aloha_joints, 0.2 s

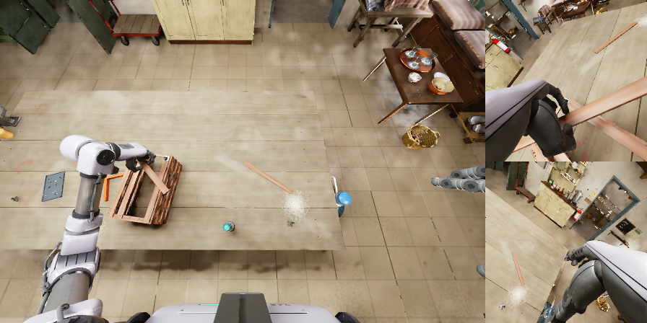R joints 65 93 135 -68 107 -133, 218 -313 630, 1 0 -100, 100 0 1, 96, tips 15 -12 123, 26 105 124, 5 106 125, -16 106 122, -40 102 103. L joints 8 42 112 57 -94 -16, 441 400 239, -24 10 -97, -78 57 25, 10, tips 16 -28 109, 22 -60 110, 5 -45 63, -12 -43 55, -28 -40 50. Torso joints 702. Base. Head 0 69. Camera 216 0 869, 36 0 -93, 0 -100 0
[0.147, 0.735, 1.950, 0.998, -1.633, -0.281, 0.10, 0.016, -0.028, 0.109, 0.022, -0.060, 0.110, 0.005, -0.045, 0.063, -0.012, -0.043, 0.055, -0.028, -0.040, 0.050, 1.128, 1.626, 2.353, -1.182, 1.869, -2.313, 1.00, 0.015, -0.012, 0.123, 0.026, 0.105, 0.124, 0.005, 0.106, 0.125, -0.016, 0.106, 0.122, -0.040, 0.102, 0.103, 0.702, 0.000, 0.000, 0.000, -0.001, 1.202]

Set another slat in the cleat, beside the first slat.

[0.083, 0.870, 1.904, 1.231, -1.510, -0.544, 0.00, 0.018, -0.041, 0.103, 0.021, -0.048, 0.103, 0.005, -0.045, 0.063, -0.012, -0.043, 0.056, -0.028, -0.040, 0.050, 1.128, 1.627, 2.353, -1.183, 1.869, -2.314, 1.00, 0.015, -0.012, 0.123, 0.026, 0.105, 0.124, 0.005, 0.106, 0.125, -0.016, 0.106, 0.122, -0.040, 0.102, 0.103, 0.702, 0.000, 0.000, 0.000, -0.001, 1.201]
